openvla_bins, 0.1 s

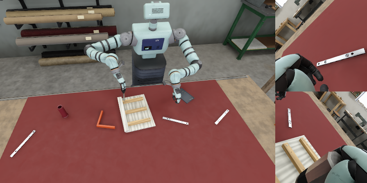R -108 -35 1069, 4 65 76, 47 66 -59, 25, tips 11 18 104, 19 58 105, 4 54 105. L 282 74 1123, -1 66 75, -36 -70 61, 3, tips 14 -28 90, 15 -51 91, 5 -36 62. Base. Camera 981, 1 -66 -75

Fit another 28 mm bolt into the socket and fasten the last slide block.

128 130 130 128 128 128 29 128 128 128 128 128 128 128 128 128 128 128 128 128 128 128 10 128 128 128 128 128 128 128 128 128 128 128 128
